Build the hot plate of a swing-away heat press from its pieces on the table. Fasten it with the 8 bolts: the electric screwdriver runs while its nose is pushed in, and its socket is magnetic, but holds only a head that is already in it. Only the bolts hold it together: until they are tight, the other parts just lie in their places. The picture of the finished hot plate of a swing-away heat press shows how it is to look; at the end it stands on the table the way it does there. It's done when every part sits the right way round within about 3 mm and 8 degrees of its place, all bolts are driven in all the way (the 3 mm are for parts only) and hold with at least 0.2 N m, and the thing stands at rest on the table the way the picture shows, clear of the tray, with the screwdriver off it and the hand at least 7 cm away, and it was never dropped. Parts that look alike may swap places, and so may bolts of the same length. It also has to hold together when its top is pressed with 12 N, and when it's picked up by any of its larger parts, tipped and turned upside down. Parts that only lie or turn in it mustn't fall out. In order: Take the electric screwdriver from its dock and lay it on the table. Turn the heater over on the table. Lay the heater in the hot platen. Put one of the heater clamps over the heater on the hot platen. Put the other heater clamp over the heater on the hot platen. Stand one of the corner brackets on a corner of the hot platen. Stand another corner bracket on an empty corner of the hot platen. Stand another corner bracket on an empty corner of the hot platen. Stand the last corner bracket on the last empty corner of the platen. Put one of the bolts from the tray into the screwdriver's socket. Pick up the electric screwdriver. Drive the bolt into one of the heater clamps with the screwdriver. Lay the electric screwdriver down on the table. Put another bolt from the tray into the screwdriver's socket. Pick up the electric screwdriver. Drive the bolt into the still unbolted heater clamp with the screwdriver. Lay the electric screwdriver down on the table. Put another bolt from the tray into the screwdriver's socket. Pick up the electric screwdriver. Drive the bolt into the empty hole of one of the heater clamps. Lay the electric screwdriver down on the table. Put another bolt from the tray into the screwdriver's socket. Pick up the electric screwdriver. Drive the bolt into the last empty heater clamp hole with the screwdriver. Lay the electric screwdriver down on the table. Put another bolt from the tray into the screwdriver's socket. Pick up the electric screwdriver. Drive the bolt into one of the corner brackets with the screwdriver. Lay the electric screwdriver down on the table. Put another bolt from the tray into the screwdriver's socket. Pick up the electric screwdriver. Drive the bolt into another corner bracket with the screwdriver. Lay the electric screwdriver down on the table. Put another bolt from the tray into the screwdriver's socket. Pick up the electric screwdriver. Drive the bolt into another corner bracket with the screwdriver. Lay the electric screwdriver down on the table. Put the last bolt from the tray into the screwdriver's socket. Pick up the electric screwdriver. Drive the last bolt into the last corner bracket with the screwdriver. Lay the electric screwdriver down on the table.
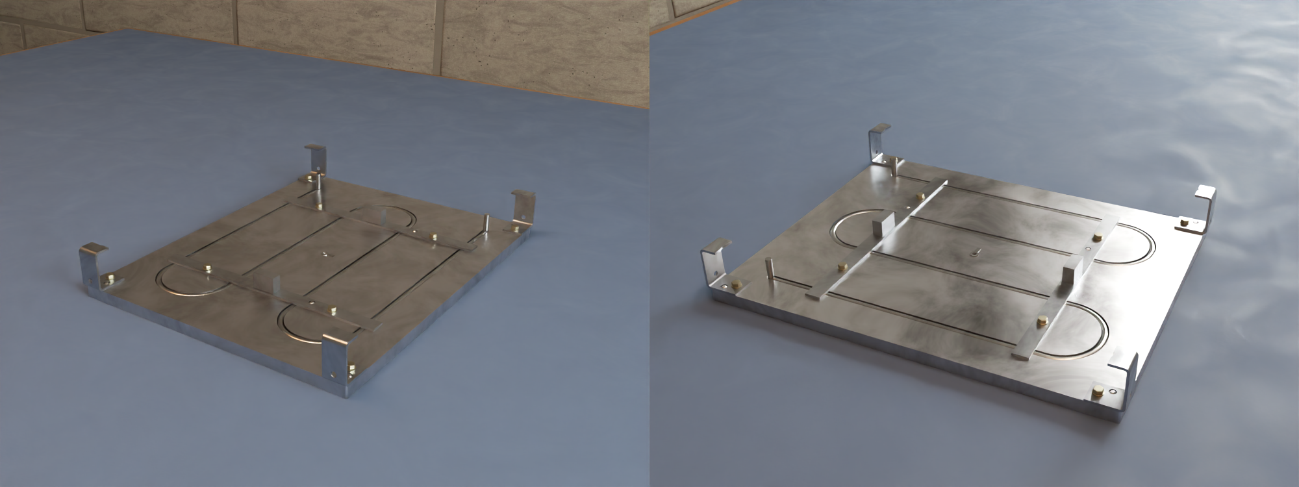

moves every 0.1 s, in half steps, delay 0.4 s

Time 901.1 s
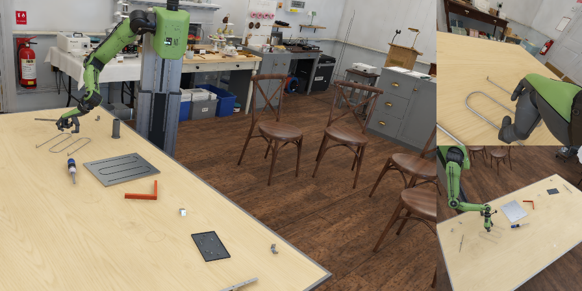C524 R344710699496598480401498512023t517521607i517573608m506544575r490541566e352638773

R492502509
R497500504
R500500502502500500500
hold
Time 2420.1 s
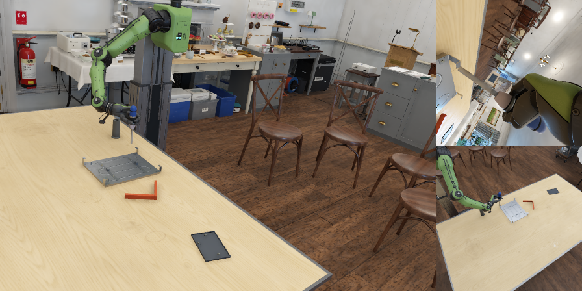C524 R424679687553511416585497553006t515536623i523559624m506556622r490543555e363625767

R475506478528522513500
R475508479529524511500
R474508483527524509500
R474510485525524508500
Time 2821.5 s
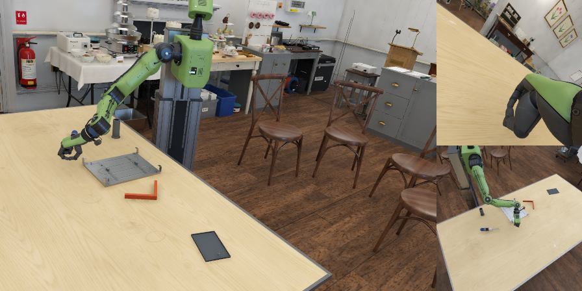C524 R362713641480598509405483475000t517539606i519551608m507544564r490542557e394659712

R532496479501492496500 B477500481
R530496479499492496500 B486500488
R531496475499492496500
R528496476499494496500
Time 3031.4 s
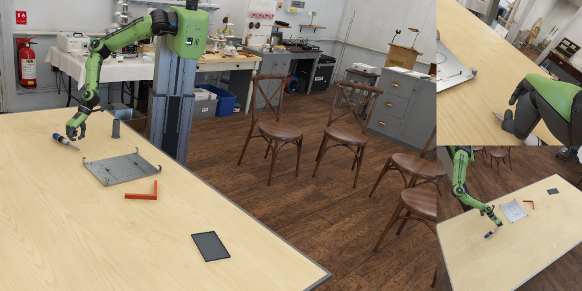C524 R359710682503600492448495414004t518533607i518561608m506543574r490540566e363613759

hold
hold
hold
hold
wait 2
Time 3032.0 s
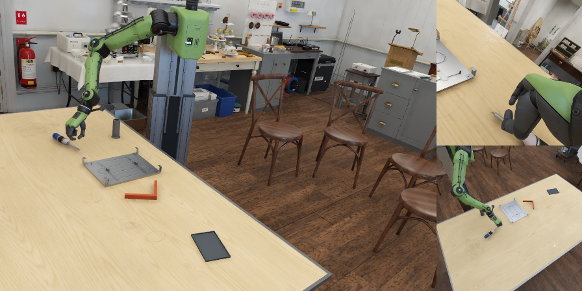C524 R359710683503600492448495414004t518533607i518561608m506543574r490540566e363612759

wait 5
Ri500500501
Rt500495507i499507510m500501509
Rt500481516i499522517m499508528
Rt499465517i502536515m498535546
Rt500463509i504535505m499556540
Rt498475500i506520498m501551521
Rt498488498i505508498m502531504
Rm501512499
hold
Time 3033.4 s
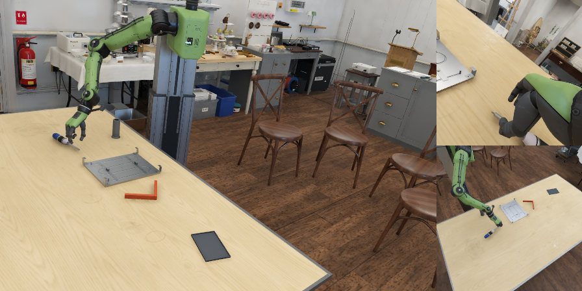C524 R359710683503600492448495414040t518514623i517585626m505552605r490540566e363612759

Rm500502500
hold
hold
hold
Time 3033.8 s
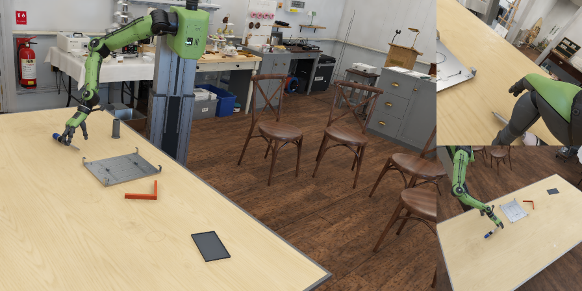C524 R359710683503600492448495414096t516489623i524605625m506605626r490540566e363612759

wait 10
Rt500504501i500498501m500498500
R490488500502498502500t500514501i500490501m500490500
R473476503503494507500t500516501i500488501m500488500
R451470516509492510500t499513500i500488500m500489500
R429474533512496512500t499510500i500489500m500488500
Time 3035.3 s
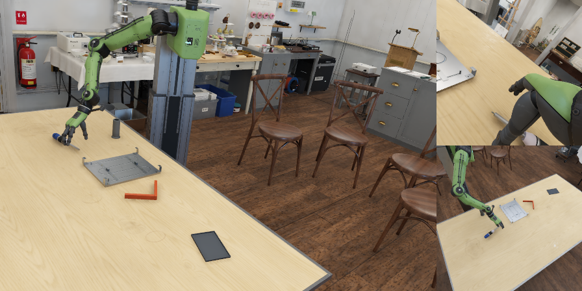C524 R359710683503600492448495414096t515488623i524606624m506607625r490540566e363612759

R422488550513506508500i500490500m500489500
R426504562510516502500t501510500i500497500m500497500r500500499
R442516563505522497500t502522498i499492500m500493499r500500497
R462522554501522492500t502532493i499486499m500487497
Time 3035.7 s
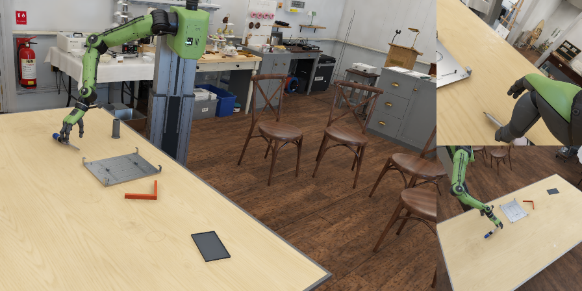C524 R354706684500600495452496413075t515504624i524593626m506595625r490540566e359605757

R482518535499516494500t499493500i500499500m500498500r500500501
Rt499481502
hold
R502500500500500500500
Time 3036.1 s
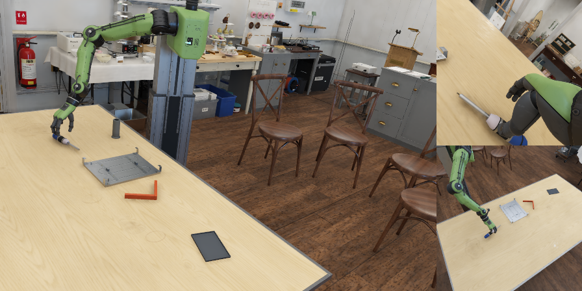C524 R339706696498600502444500417052t516518624i524584626m506586625r490540565e356598757

Ri500501500
hold
hold
hold
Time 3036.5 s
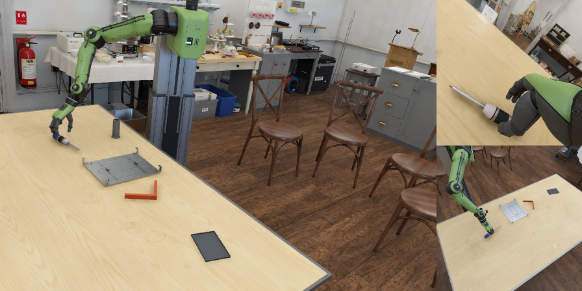C524 R337709700501600502438502421055t515513624i524582626m506583625r490540566e357600759

hold
hold
hold
hold
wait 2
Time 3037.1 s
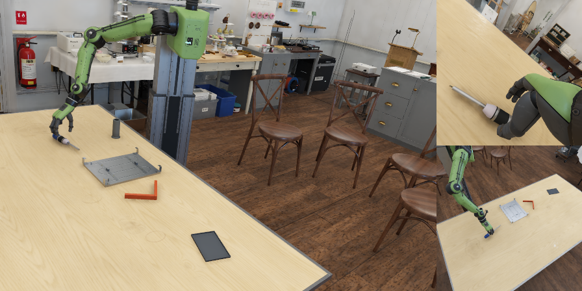C524 R337709700501600502438502421058t515510624i524583626m506583625r490540566e357600760

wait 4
R500504500
R500514498498500502500
R500526498
R500536500498500502500
R500540502498500502500
R500536500
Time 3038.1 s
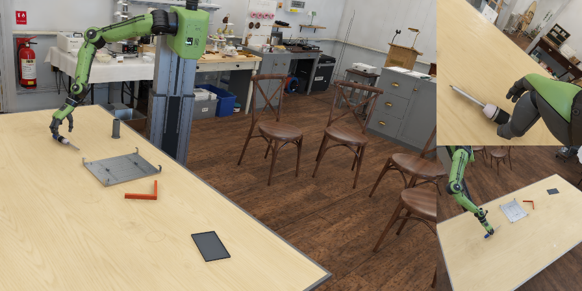C524 R337710700501600502439502421058t515510624i524583626m506583625r490540566e357600760

R500528500
R500520500
R500514500
hold
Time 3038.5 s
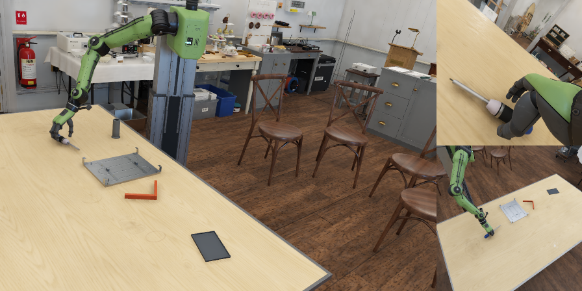C524 R337717700500600500438500421058t515510624i524583626m506583625r490540566e361610763

R500502500500500500500
hold
hold
hold
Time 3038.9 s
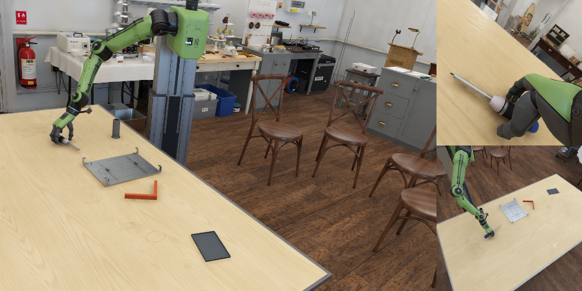C524 R337721700499600499438499421058t515510624i524583626m506583625r490540566e365616764

Rt500505500i500495500m500495500
hold
Rt500505500m500495500
Rt500501500i500499500m500499500
Rt500509499i500495499m500495499r500500499
Rt501520496i499489498m500490497r500500497
Rt502529493i499485497m500486496
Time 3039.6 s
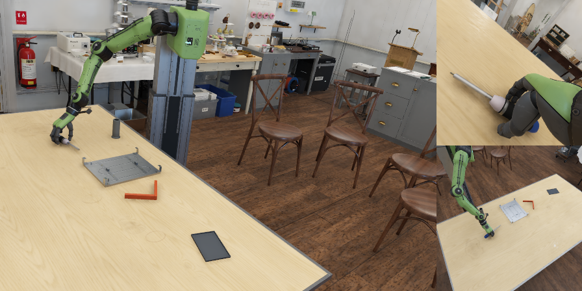C524 R337721700499600499438499421051t515513625i524579626m506580625r490540566e365616764

Rt500494501i500503501m500503501r500500501
Rt499487502i501507501m500506502r500500503
Rt499485502i501507501m500507502
Rt500494500i500503500m500503500
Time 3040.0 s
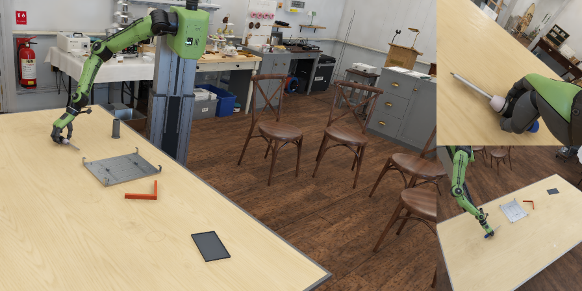C524 R337721700499600499438499421029t516527623i523571624m506571623r490540564e365616764

Rt500499500i499500500m501500500
Rt500508500i500495500m500495500
Rt500506500
Rt500505500i500495500m500495500
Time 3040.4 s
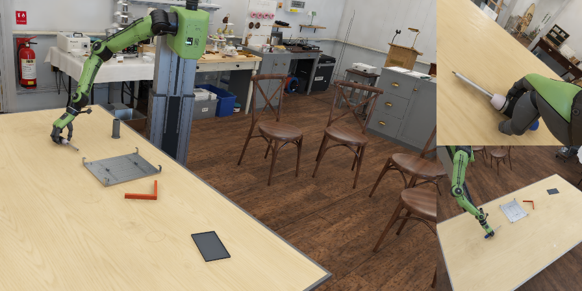C524 R337721700499600499438499421047t515515625i524577625m506577625r490540566e365616764

Rt500501500i500499500m500499500
Rt501509498i499496499m500496498r500500498
Rt501519495i499491498m499491497r500500497
Rt502527491i499487496m499487495r500500497
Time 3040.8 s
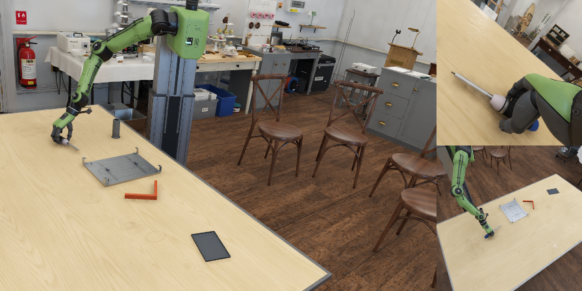C524 R337721700499600499438499421038t515521624i524573625m506574625r490540566e365616764

Rr500500497
Rt502523493i499487497m500487496r500500497
Rt502523492r500500497
Rt502524492r500500497
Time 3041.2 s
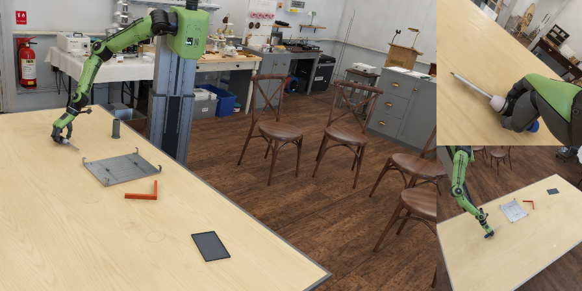C524 R337721700499600499438499421027t515528623i523570625m506570624r490540564e365616764

Rr500501497
Rr500501497
hold
Rr500501498
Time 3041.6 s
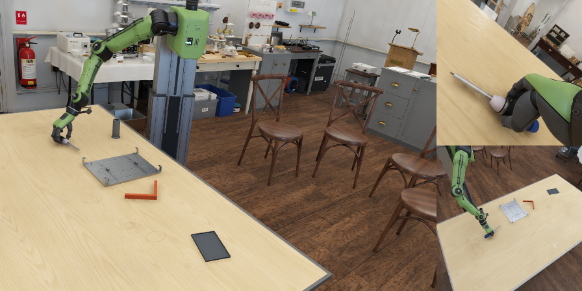C524 R337721700499600499438499421026t515528623i524569625m506569624r490540560e365616764

hold
Rr500501499
hold
Rt503524491r500501500
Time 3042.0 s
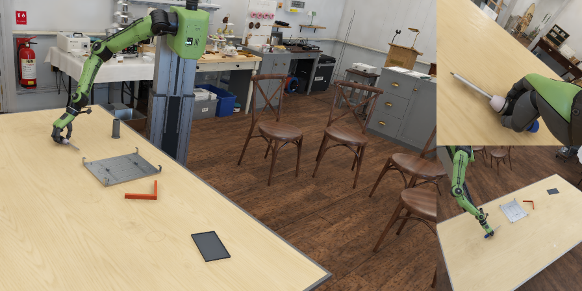C524 R337721700499600499438499421026t515528623i524569625m506569624r490541557e365616764

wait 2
R500494500
R502486500
R500474500
R500462500502500500500
R500460500
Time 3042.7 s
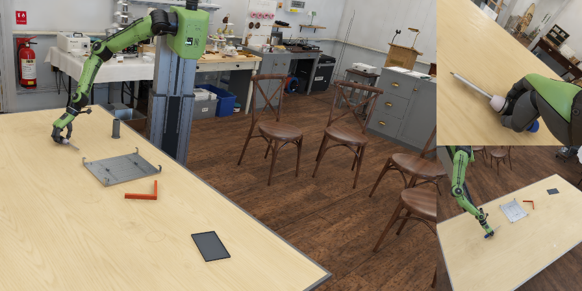C524 R337721700499600499438499421026t516528623i524569625m506569624r490543556e365616764

R502466500502500498500t501524492
R502478502
hold
hold
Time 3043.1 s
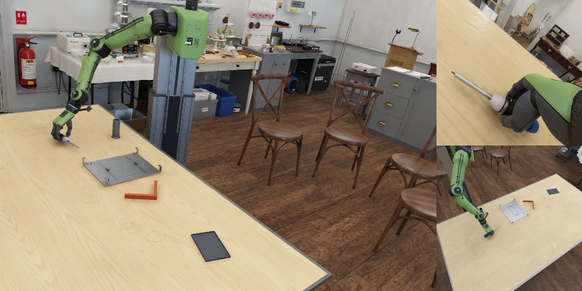C524 R337717700499600500438500421026t516528623i524569625m506569624r490543556e362611763

Rt502524491
hold
hold
hold
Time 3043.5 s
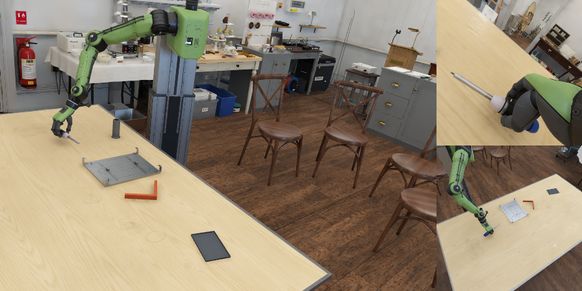C524 R337712700500600501438501421026t516528623i524569625m506569624r490543556e359605762

hold
hold
hold
hold
hold
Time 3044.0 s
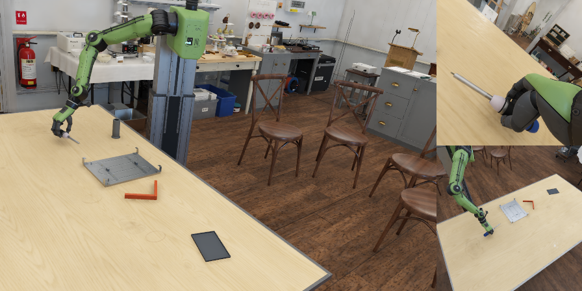C524 R337712701500600501438501421026t516528623i524569625m506569624r490543556e359605762

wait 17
Ri498487497
hold
Ri498487496
hold
hold
hold
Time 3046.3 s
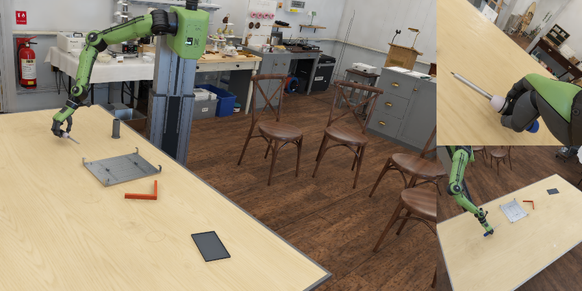C524 R337712701500600501438501421026t516528623i523569625m506569624r490543556e359605762

hold
hold
hold
hold
